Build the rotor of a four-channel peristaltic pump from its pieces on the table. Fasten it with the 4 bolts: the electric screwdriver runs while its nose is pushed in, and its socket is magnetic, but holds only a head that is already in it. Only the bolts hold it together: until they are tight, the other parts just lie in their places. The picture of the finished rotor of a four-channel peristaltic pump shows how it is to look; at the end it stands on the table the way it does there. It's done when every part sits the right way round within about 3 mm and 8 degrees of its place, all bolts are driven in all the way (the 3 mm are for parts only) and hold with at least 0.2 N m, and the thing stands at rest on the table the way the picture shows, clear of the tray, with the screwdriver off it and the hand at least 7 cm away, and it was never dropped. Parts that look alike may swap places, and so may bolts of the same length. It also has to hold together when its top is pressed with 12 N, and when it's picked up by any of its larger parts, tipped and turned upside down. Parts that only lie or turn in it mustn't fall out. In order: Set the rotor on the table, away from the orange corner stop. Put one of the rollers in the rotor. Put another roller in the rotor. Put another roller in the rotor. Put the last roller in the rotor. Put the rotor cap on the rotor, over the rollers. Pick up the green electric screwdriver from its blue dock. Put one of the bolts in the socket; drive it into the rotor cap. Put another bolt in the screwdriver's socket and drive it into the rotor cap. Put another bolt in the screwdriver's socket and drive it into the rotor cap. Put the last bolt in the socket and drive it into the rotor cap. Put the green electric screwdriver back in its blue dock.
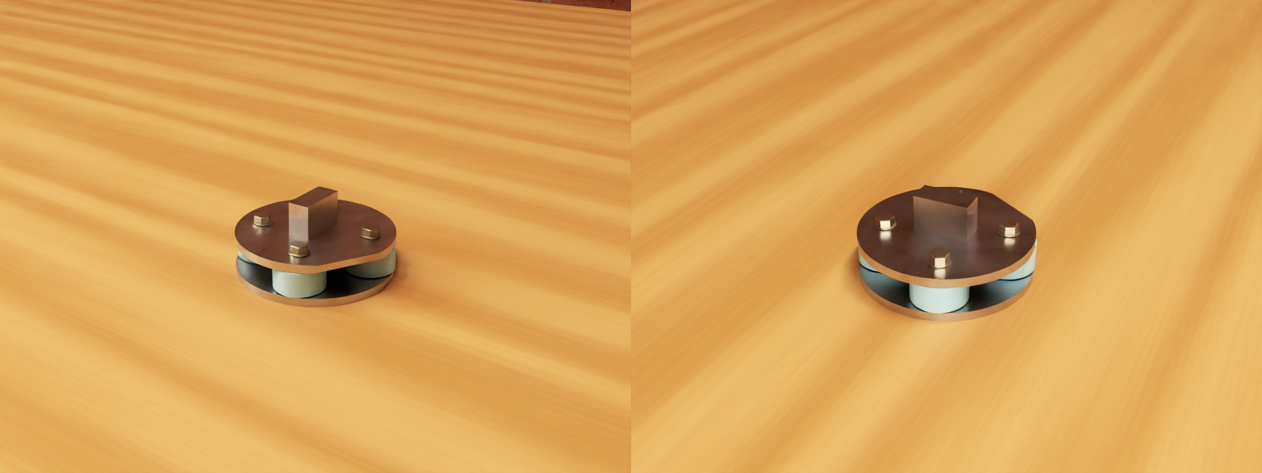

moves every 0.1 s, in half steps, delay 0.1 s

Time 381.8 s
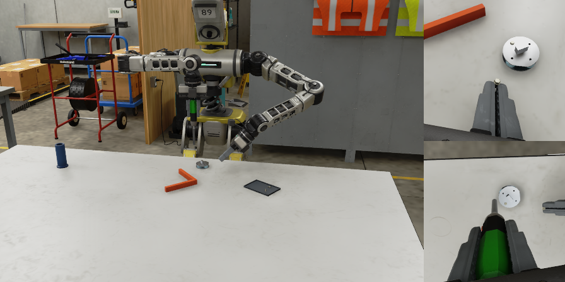C519 R481616673500600500600500496027e414565699 L504658663423564496505512599002e607599696

R519510479498504499500 L454496531515490524500
R522510490 L451498520510494516500
R522510497 L455500510506496508500
R519508500 L461502502
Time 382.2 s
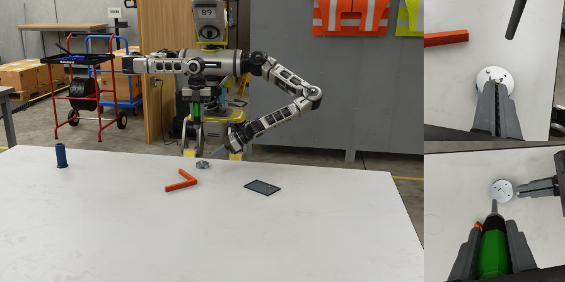C519 R485619670500600499600500494027e418566696 L494657669414551497497501600002e604605695

R513504500 L473502498
R506502500 L485502499
R504500501 L494500500
L498500499
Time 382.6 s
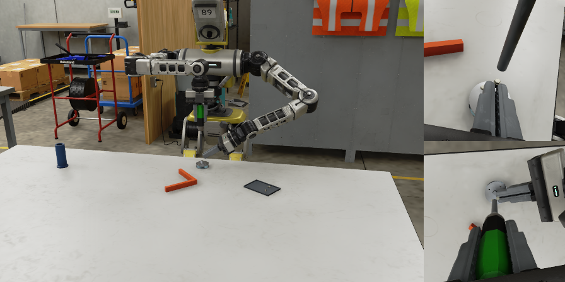C519 R487620670500600499600500494027e420567696 L489658669414551497496501600002e601606693

hold
hold
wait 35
L497498501e498492493
L497496501
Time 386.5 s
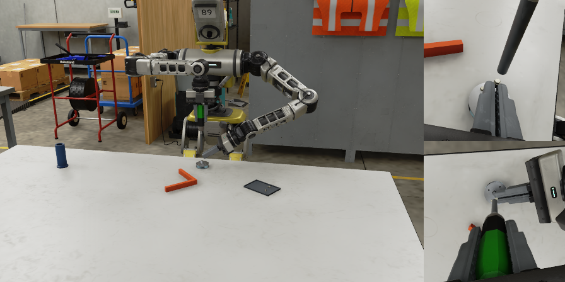C519 R488620670500600499600500494027e420567696 L489658669414551496496501600002e601605693

L497494501
L497492501
L497490501
L498492499
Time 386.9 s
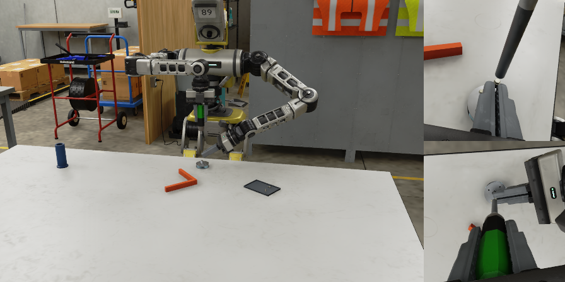C519 R488620670500600499600500494027e420567696 L488656669414551497496501600002e601604692

L500492500
L500492500
L500494500
L500496500
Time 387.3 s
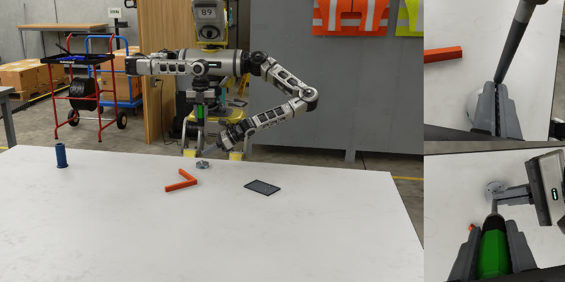C519 R488620670500600499600500494027e420567696 L488655669414551496496501600002e601603691

hold
R500500500 L500498500
hold
hold
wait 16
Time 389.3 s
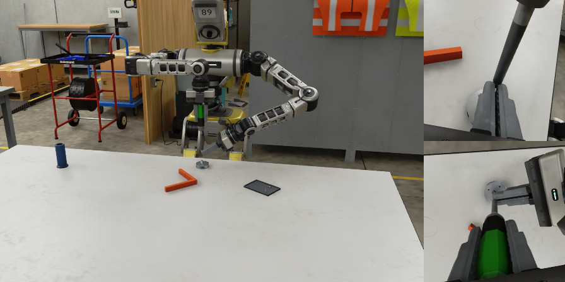C519 R488620670500600499600500494027e420567696 L488654669414551497496501600002e601603691

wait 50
L500496500
R500500500502496501500
R500500500502492501500
R500502500500488500500 L499496502
R500500500500484500500
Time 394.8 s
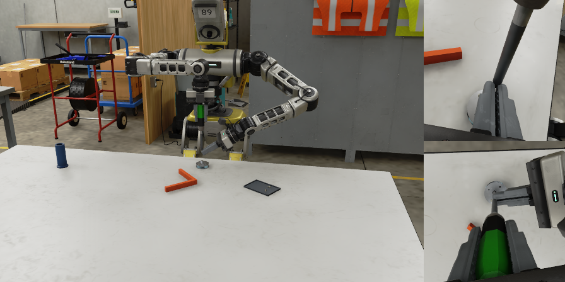C519 R488620670500600500600500499027e420567696 L488654669414551496496501600002e601603691

R500500500500482500500
R500500500500482500500
R500500500498484499500 L500500500500502500490
R500500500500488500500
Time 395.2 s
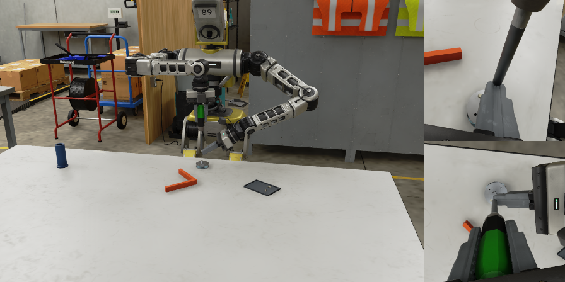C519 R488620670500600500599500511027e420567696 L488654669414551496496501600000e601603691

R500500500500492500500
R500498500500494500500
hold
hold
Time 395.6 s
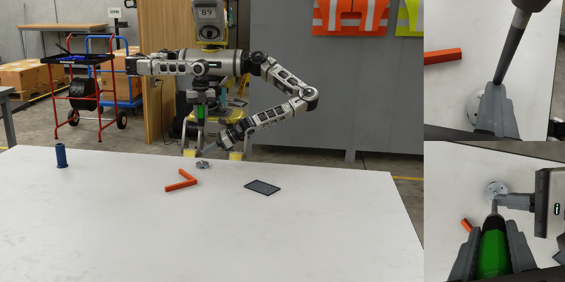C519 R487620670499600500599501517027e420567696 L488654669414551497497501600000e601603691

hold
hold
hold
hold
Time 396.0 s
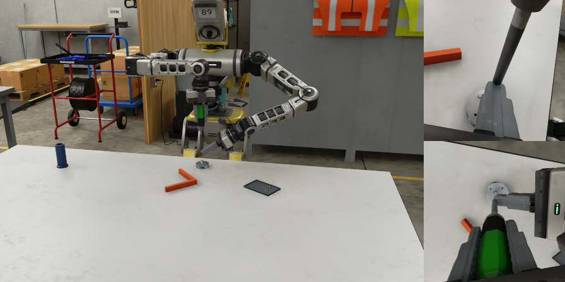C519 R487620670499600500599501517027e420567696 L488654669414551497497501600000e601603691

hold
hold
hold
hold
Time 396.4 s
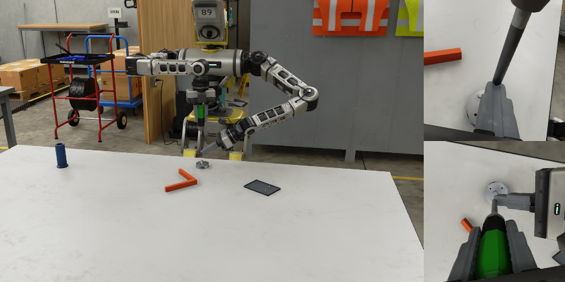C519 R488620670499600499599501517027e420567696 L488654669414551497497501600000e601603691

hold
hold
hold
hold
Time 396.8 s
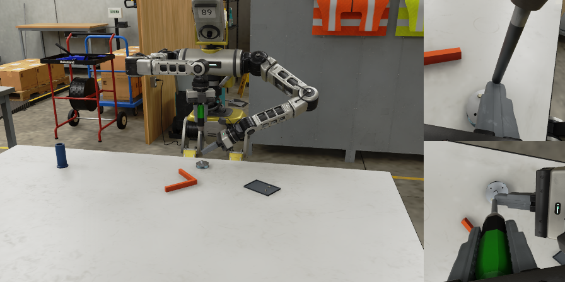C519 R487620669498600499599502517027e420567696 L488654669414551497497501600000e601603691

L498500499
hold
hold
hold
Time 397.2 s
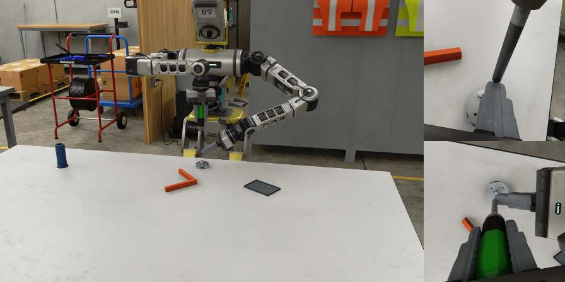C519 R487620669498600499599502517027e421567696 L488654669414551497497501600000e601603691

hold
hold
hold
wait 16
L498500499500498500540
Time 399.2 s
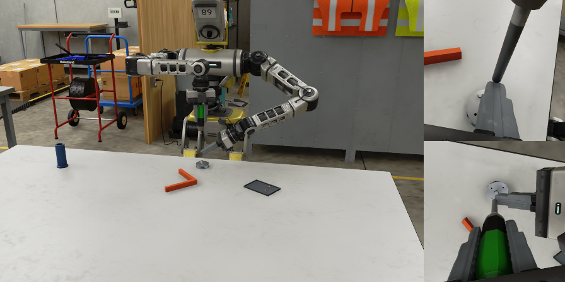C519 R487620669498600499599502517027e421567696 L488654669414551497497501600000e601603691

L498500499500498500540
L500500500500500500540
L502500501500500500526
R500500500 L502500501500500500500
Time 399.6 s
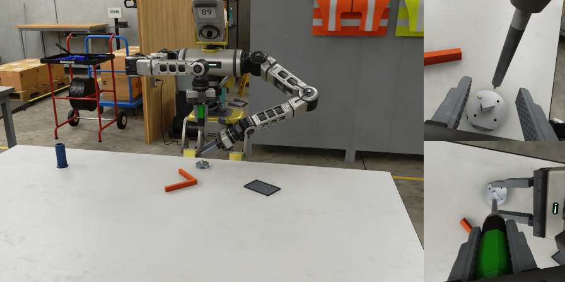C519 R488620670500600500599500517027e420567696 L488654669414551496496501600067e601603691

hold
hold
L500506500
L498512499
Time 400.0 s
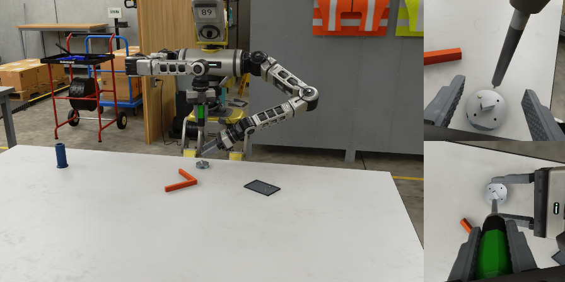C519 R488620670500600500599501517027e420567696 L488654669414551497496501600067e601603691

L497520501
L497528501
R505502504500506500500 L498536499
R510504508500512500500 L496540501499500502503
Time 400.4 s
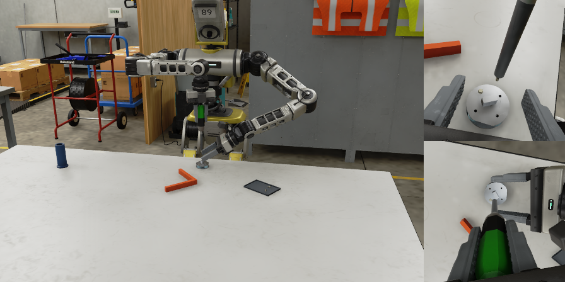C519 R488620670500600500599501515027e421567696 L487660670414551497497501600067e599606692

R513510513500518500500 L496536499
R515514513500520500500 L498528499500500500493
R515518511500518500500 L500520500
R511520510500514500500 L500512500500500500494
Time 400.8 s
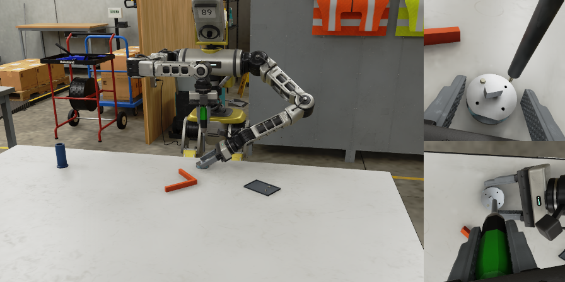C519 R491623672499600500600501503027e422568695 L487666670414550497497501600063e597610693

R506522506500508500500
R501522503
R500520500
R500518500 L500500500500500500460
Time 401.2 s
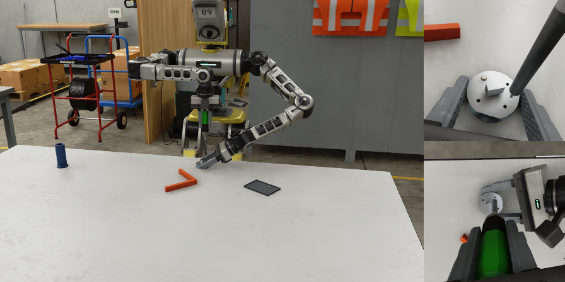C519 R492628673499600500600501498027e423571695 L487667669414550497497501600059e597611694

R500512500 L500500500500500500460
R500508500 L500500500500500500490
L500500500500500500490
L500500500500500500490
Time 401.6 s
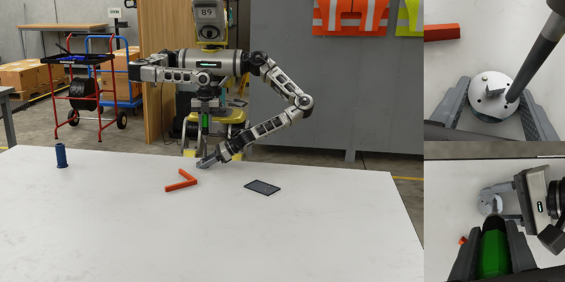C519 R492631673499600500600501498027e423572695 L487667669414550497497501600055e597611694

hold
hold
hold
hold
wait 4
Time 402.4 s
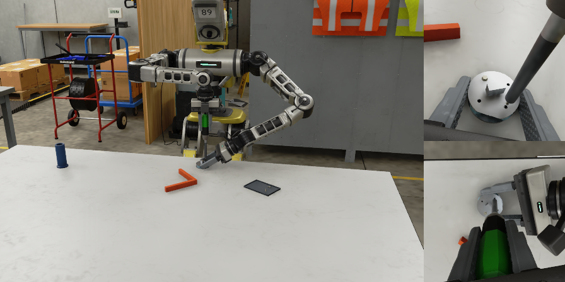C519 R492631673499600500600501498027e423572695 L487667669414550497497501600055e597611694

hold
hold
hold
hold
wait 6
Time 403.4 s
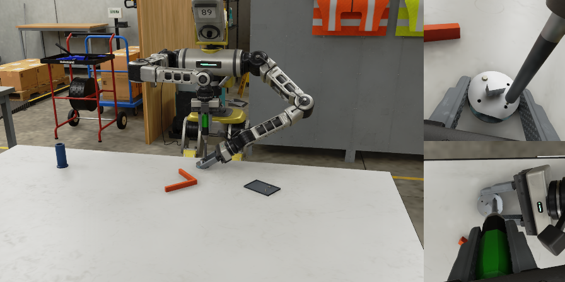C519 R492631673499600500600501498027e423572695 L487667669414550497497501600055e597611694

hold
hold
hold
hold
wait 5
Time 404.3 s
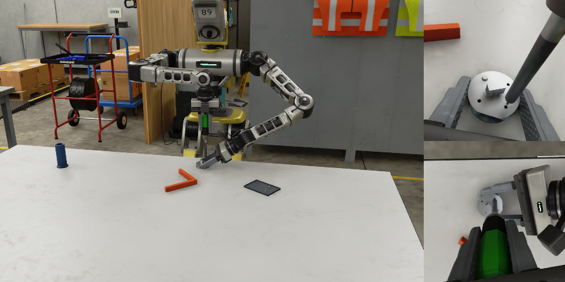C519 R492631673499600500600501498027e423572695 L487667669414550497497501600055e597611694

hold
hold
hold
hold
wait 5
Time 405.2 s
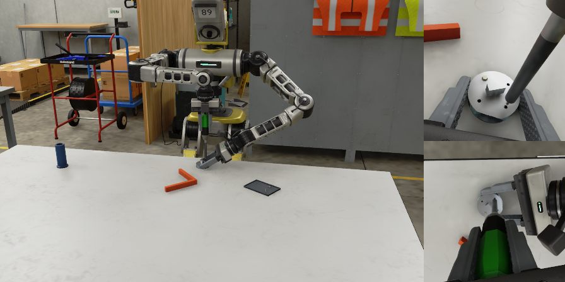C519 R492631673499600500600501498027e423572695 L487667669414550497497501600055e597611694

hold
hold
hold
hold
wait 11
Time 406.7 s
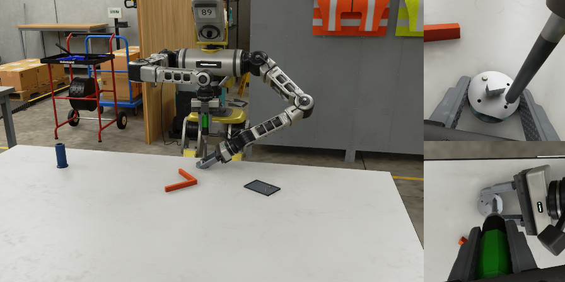C519 R492631673499600500600501498027e423572695 L487667669414550497497501600055e597611694

hold
hold
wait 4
R500500500
R499502502
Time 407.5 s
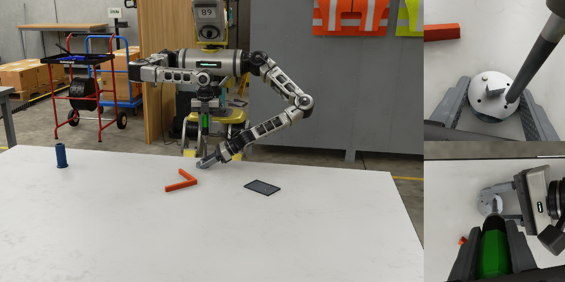C519 R492631673499600500600501498027e423572695 L487667669414550497497501600055e597611694

R499504502
R500504500
R500504500
R500504500
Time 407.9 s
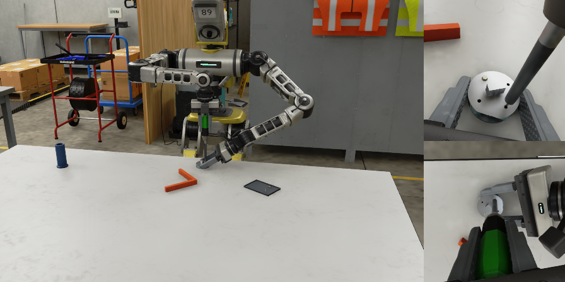C519 R492632673499600500600501498027e423573695 L487667669414550497497501600055e597611694

R500504500
R500504500
R500506500
hold
hold
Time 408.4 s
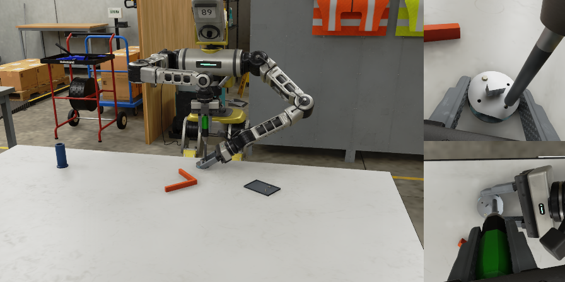C519 R492633673499600500600501498027e423573695 L487667669414550497497501600055e597612694

hold
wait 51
R503506499
hold
R504504499
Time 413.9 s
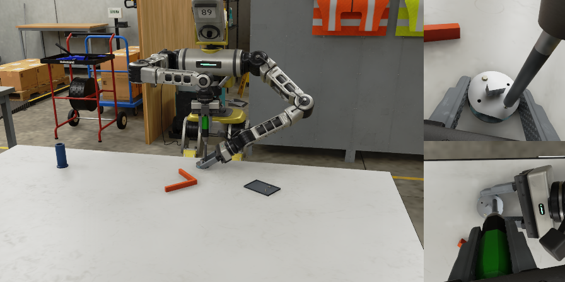C519 R492633673499600500600501498027e424574694 L487667670414550497497500600055e597612694

hold
R500498500
hold
hold
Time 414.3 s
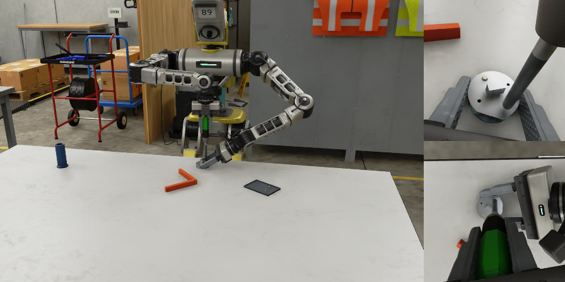C519 R492634673499600500600501498027e424574694 L487667669414550497497501600055e597611694

hold
R500498500
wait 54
R500504500
R500510500
R500516500
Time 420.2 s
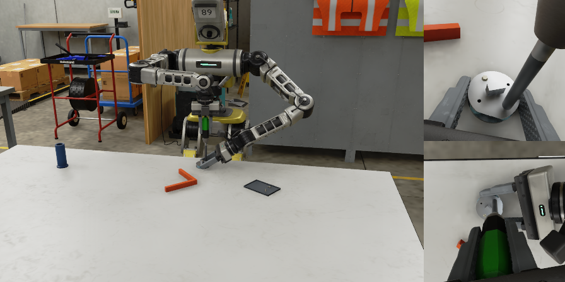C519 R492634673499600500600501498027e423574694 L487667669414550497497501600055e597611694

R500520500
hold
hold
hold
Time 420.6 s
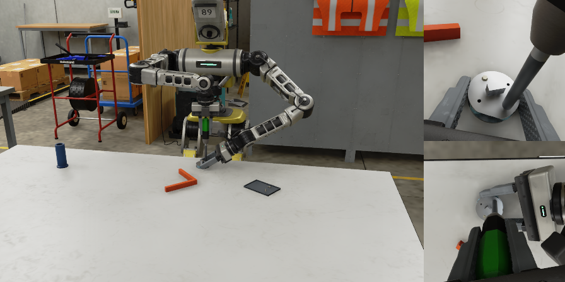C519 R492635673499600500600501498027e424575694 L487667669414550497497501600055e597612694

hold
hold
hold
R500514500
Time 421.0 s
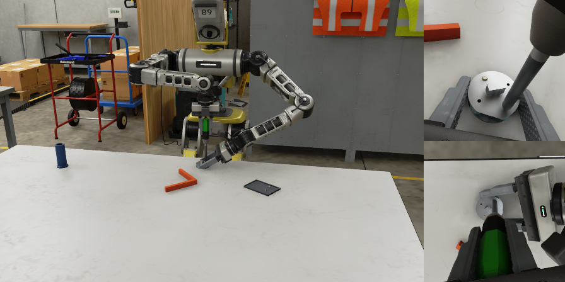C519 R492635673499600500600501498027e424575694 L487667669414550497497501600055e597612694

hold
hold
R500514500
hold
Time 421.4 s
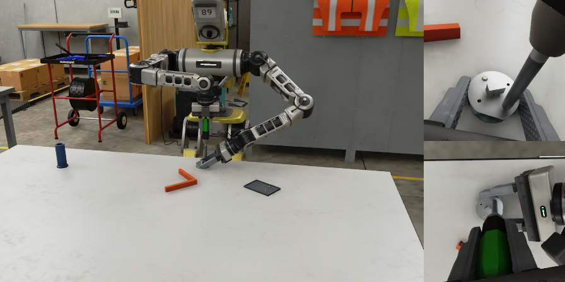C519 R492635673499600500600501498027e424575694 L487667669414550497497501600055e597612694

hold
R500516500
hold
hold
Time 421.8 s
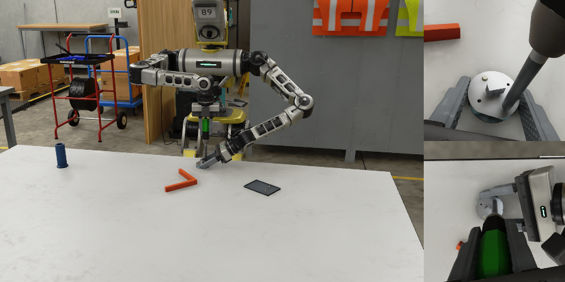C519 R492635673499600500600501498027e424575694 L487667669414550497497501600055e597612694

hold
hold
hold
hold
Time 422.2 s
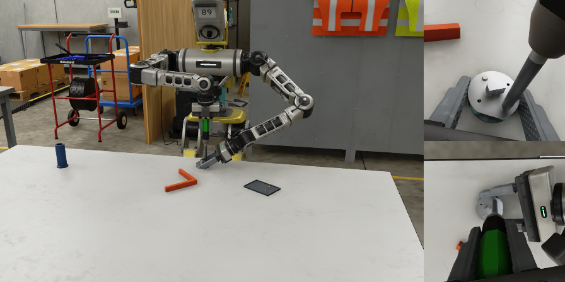C519 R492635673499600500600501498027e424575694 L487667669414550497497501600055e597612694

hold
hold
hold
hold
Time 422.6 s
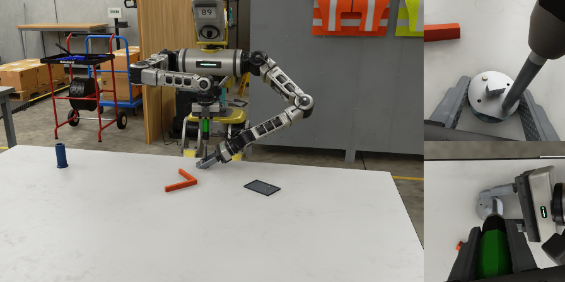C519 R492636673499600500600501498027e424575694 L487667669414550497497501600055e597612694

R500516500
hold
hold
R500514500
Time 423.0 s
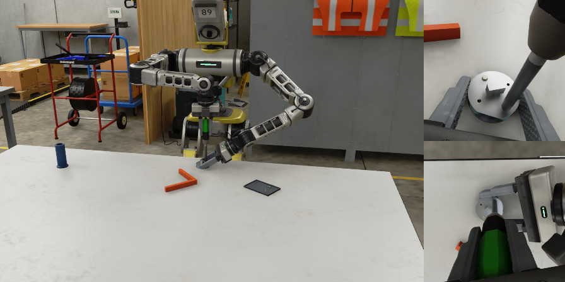C519 R492636673499600500600501498027e424575694 L487667669414550497497501600055e597612694

hold
hold
hold
hold
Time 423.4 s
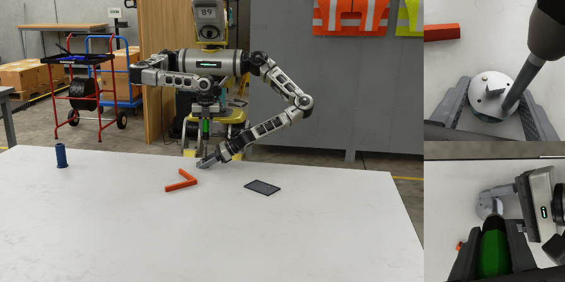C519 R492636673499600500600501498027e424575694 L487667669414550497497501600055e597612694

hold
hold
Re495518503
hold
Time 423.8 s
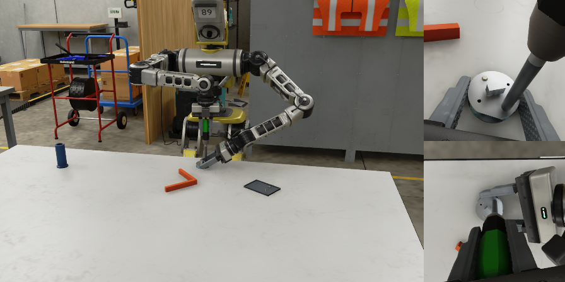C519 R492636673499600500600501498027e424576694 L487667669414550497497501600055e597612694

hold
hold
R500514500
hold
hold
R500516500
hold
hold
R500514500
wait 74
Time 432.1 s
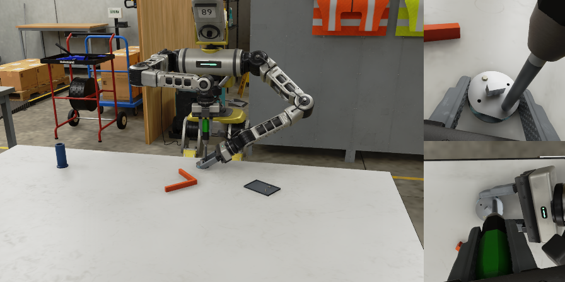C519 R492636673499600500600501498027e424577694 L487667669414550497497501600055e597611694

hold
hold
hold
hold
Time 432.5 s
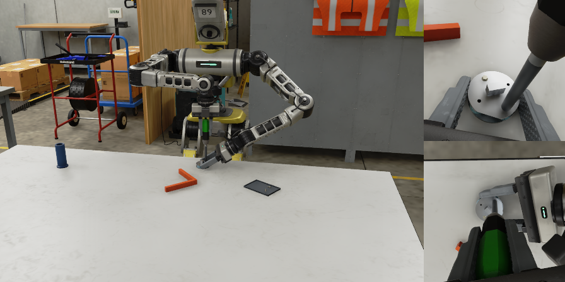C519 R492636673499600500600501498027e424577694 L487667669414550497497501600055e597611694

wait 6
R500510500
R500504500
R500492500
R500482500
R500476500
R502470501 L501504498500500500514
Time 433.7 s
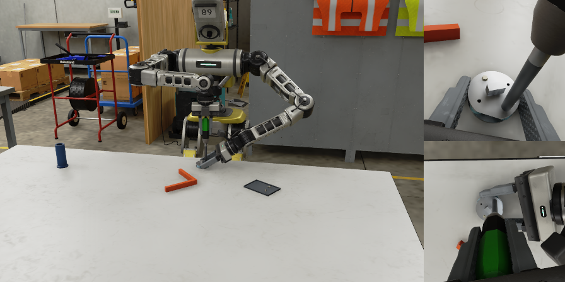C519 R492634673499600500600501498027e423575694 L487667669414550497497500600055e597611694

R499482502 L500502500500500500511
hold
hold
hold
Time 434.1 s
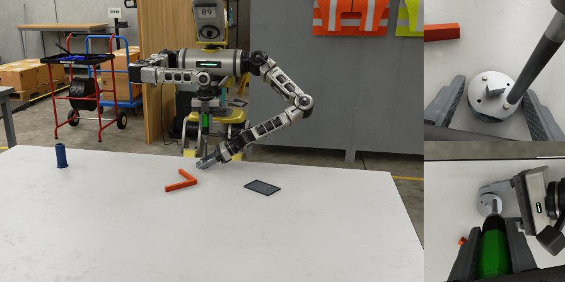C519 R492630673499600500600501498027e423574694 L487667669414550497497500600066e597612694

R500494500 L504496499
R497486501 L511492499
R491476503 L521482501
R482468505 L529472501
R470462509 L542464501
